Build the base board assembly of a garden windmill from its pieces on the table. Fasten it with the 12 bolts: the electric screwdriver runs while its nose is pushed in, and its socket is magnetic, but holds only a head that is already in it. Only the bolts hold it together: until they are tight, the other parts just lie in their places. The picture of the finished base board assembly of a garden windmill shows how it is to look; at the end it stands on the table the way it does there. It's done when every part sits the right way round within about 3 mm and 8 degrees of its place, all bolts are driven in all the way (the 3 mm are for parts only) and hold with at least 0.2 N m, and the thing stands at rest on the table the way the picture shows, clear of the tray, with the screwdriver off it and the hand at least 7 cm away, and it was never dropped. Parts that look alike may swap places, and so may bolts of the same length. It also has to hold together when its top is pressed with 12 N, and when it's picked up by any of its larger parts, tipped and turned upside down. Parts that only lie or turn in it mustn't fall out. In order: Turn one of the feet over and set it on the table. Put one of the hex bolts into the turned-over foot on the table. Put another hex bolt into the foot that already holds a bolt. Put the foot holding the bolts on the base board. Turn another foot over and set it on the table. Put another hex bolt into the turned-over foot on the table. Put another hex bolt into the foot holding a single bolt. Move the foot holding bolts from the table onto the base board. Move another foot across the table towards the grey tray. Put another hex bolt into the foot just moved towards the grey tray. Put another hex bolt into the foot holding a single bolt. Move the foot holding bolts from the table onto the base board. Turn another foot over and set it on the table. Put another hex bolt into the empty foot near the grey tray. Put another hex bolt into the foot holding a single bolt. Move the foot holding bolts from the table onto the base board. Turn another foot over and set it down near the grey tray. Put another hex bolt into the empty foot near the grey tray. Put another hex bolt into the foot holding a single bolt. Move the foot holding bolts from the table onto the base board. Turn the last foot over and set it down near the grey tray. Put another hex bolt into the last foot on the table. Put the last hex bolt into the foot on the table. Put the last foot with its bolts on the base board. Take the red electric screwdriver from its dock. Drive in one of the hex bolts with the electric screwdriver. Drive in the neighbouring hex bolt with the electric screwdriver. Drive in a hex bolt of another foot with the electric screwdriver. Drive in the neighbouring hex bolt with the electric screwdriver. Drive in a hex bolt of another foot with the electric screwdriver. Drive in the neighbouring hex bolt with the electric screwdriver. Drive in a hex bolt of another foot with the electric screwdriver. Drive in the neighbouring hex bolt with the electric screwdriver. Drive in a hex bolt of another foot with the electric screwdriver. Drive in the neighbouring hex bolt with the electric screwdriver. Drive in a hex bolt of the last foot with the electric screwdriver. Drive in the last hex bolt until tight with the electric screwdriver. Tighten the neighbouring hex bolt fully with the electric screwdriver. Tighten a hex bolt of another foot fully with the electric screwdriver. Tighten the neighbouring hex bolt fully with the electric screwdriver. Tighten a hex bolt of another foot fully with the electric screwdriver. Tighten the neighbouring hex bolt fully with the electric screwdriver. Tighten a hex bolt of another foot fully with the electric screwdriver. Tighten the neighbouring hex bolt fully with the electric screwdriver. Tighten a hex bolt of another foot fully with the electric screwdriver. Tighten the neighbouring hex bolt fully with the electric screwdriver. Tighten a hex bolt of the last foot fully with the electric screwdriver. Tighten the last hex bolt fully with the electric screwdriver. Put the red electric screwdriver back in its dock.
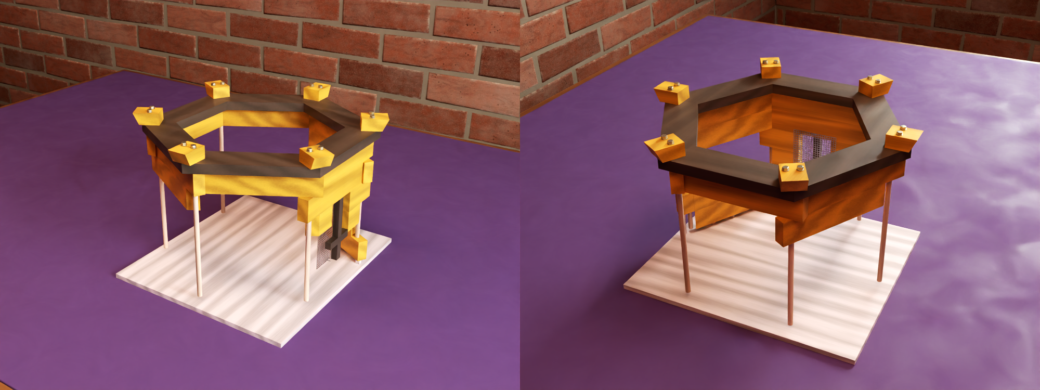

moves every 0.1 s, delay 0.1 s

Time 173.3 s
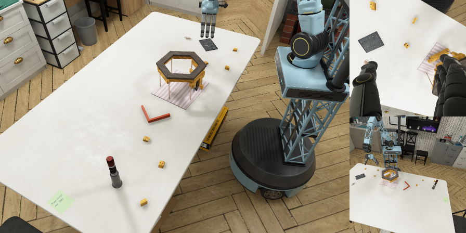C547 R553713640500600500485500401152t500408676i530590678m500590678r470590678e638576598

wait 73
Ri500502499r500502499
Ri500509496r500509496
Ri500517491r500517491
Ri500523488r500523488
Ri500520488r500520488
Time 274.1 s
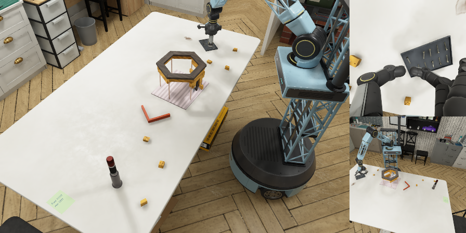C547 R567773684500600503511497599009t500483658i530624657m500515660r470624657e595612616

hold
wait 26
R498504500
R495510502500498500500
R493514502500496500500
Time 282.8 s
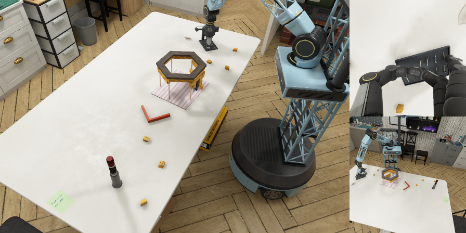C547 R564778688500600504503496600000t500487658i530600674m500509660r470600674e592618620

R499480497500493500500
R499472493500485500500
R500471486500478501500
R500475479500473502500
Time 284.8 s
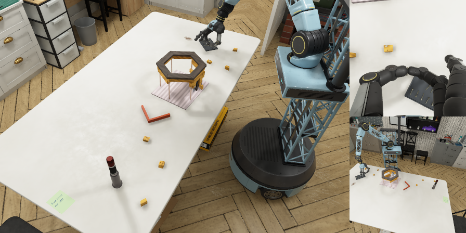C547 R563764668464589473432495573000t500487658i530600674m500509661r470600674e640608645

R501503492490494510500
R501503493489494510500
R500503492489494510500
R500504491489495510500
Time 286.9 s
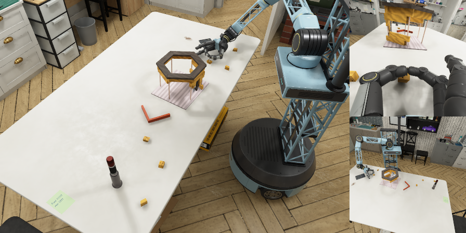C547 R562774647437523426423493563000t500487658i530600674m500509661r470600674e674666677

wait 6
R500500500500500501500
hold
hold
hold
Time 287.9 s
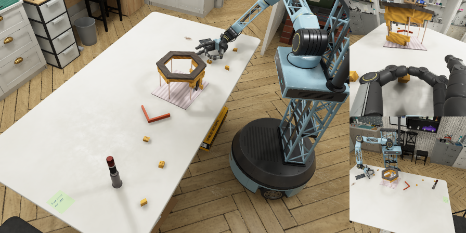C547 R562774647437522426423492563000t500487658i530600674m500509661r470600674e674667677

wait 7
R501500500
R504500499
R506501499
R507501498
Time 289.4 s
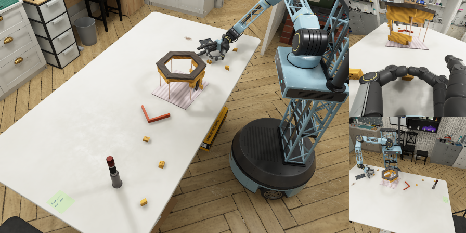C547 R565775646436522426423492564000t500487658i530600674m500509661r470600674e676667677

R499501499
hold
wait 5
R500500499
hold
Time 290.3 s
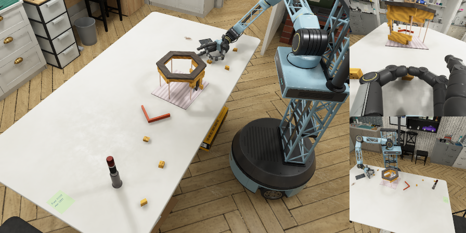C547 R565775646437522426423492563000t500487658i530600674m500509661r470600674e676667678

R500500499
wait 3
R499501499
hold
hold
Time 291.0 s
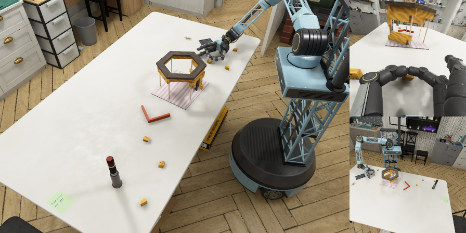C547 R564775645437522426423492563000t500487658i530600674m500509661r470600674e676668678

hold
R500500500
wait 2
R499501500
hold
R500501499
hold
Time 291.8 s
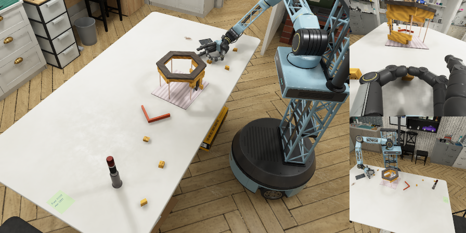C547 R564776645437522426423492563000t500487658i530600674m500509661r470600674e676668678

hold
R500499499
R500499500
hold
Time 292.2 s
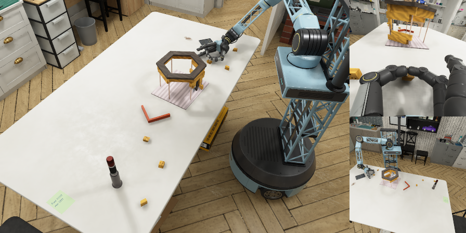C547 R564776645437522426423492563000t500487658i530600674m500509661r470600674e676668678

hold
R499500500
hold
R500500499
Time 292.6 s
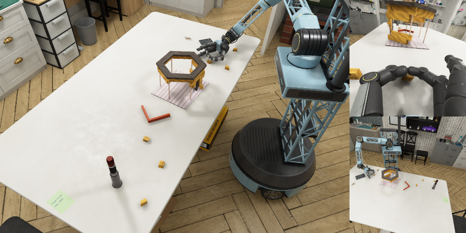C547 R564776645437522426423492563000t500487658i530600674m500509661r470600674e676668678

hold
R501501500
Rm500494497
R500501501
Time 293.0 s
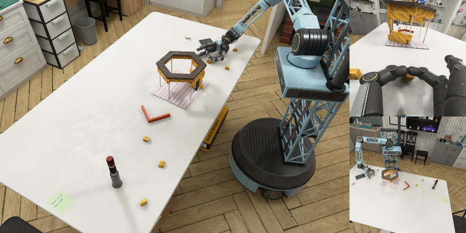C547 R564776645437522426423492563000t500487658i530600674m500509661r470600674e676668678

hold
hold
hold
hold
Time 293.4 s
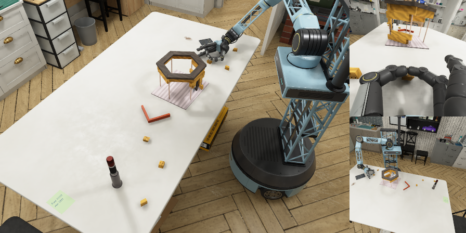C547 R564776646437522426423492563000t500487658i530600674m500509661r470600674e676668678

hold
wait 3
Rt500502498m500496498
Rt500501499m500499499
Rt500499500m500501500
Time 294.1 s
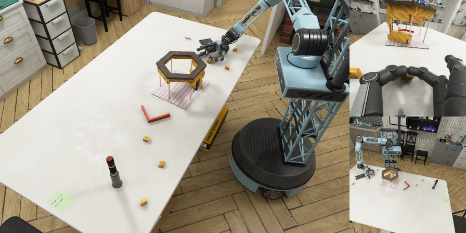C547 R564776645437522426423492563000t500487658i530600674m500509661r470600674e676668678

hold
Rt500498500m500502500
Rt500497500i500507496m500504500r500507496
Rt500496500i500514492m500505500r500515491
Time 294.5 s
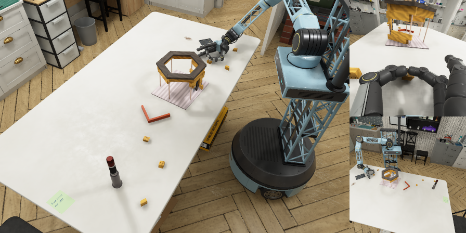C547 R564776645437522426423492563000t500487658i530600674m500510661r470600674e676668678

Ri500519488r500516490
Ri500516489r500514490
Ri500511492r500511492
Ri500506495m500500499r500508494
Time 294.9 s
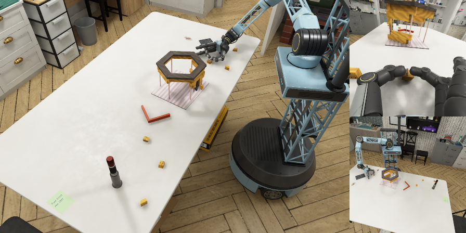C547 R564776645437522426423492563009t500483658i530618663m500515661r470616664e676668678

Ri500503497r500505496
hold
Ri500503497
Ri500505496r500502498
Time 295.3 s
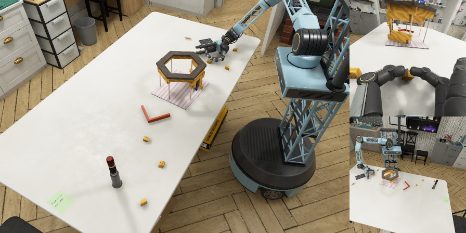C547 R564776645437522426423492563009t500483658i530621661m500515660r470623659e676668678

hold
Ri500503497
hold
hold
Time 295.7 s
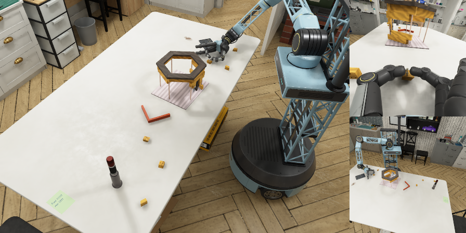C547 R564776645437522426423492563009t500483658i530625657m500515660r470623659e676668678

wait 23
R500497500t500496500m500504500
R500491500t500493500m500508500
R500490500502497498500t500490500m500510500
R499496500506492495500t500489501m500511500
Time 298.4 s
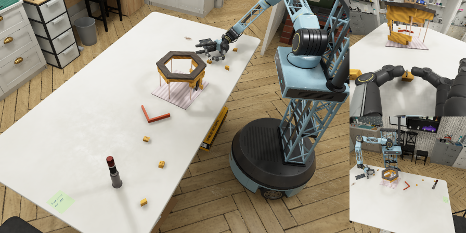C547 R564774645437522426423492563018t500479658i530625657m500520660r470623659e676667677

R496501501511485493500
R496501500515480491500t500495500m500504500
R496500500518478490500
R497499499520477491500
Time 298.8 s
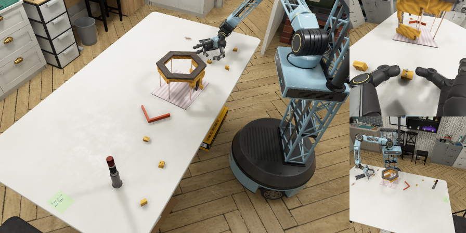C547 R564774646457541419410492544035t500470658i530625657m500528660r470623659e662656675

R497499499521476494500
R497499499521476495500
R497500499522476497500
R497500498522476499500
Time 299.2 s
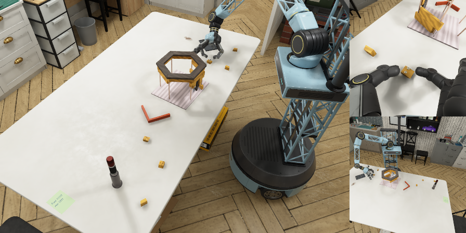C547 R563775645488566426401493510036t500469658i530625657m500528660r470623659e640641666

R498499498522476501500
R498499498522477502500
R499499497522477504500
R499500497521476506500
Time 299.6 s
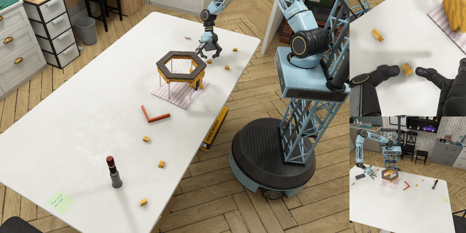C547 R563775645507586449403493475036t500469658i530625657m500528660r470623659e627628654

R500500497520476508500
R500501498519477509500
R501501498518478511500
R501501498516479512500
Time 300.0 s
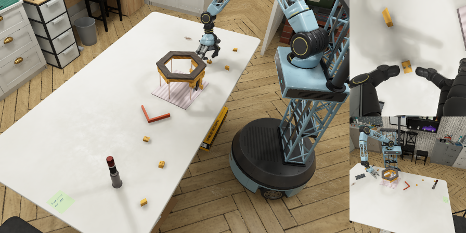C547 R563776645509597477418494443036t500469658i530625657m500528660r470623659e620615641

R501501498513482511500
R501501498510486509500
R500501498506491506500
hold
